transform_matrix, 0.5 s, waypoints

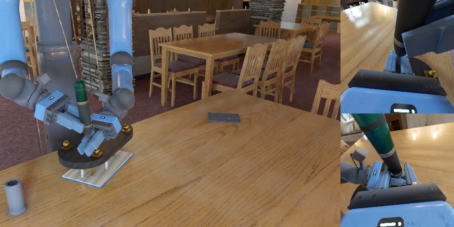R 519 -130 212, 69 61 -38, 62 -78 -13, 38. L 532 -135 135, 46 -80 -39, -88 -48 -6, 14. Base. Camera 1292 -403 573, -74 55 -38, 58 81 3
right matrix: 0.378 0.618 0.690 0.519 0.148 -0.776 0.613 -0.130 0.914 -0.130 -0.384 0.212; gripper: 0.038
left matrix: 0.141 -0.876 0.462 0.532 -0.372 -0.479 -0.795 -0.135 0.918 -0.060 -0.393 0.135; gripper: 0.014
base: 0.000 0.000 0.000

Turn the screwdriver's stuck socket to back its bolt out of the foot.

right matrix: 0.379 0.614 0.693 0.520 0.145 -0.779 0.610 -0.131 0.914 -0.131 -0.384 0.212; gripper: 0.037
left matrix: 0.139 -0.864 0.483 0.531 -0.371 -0.498 -0.784 -0.132 0.918 -0.070 -0.390 0.136; gripper: 0.000
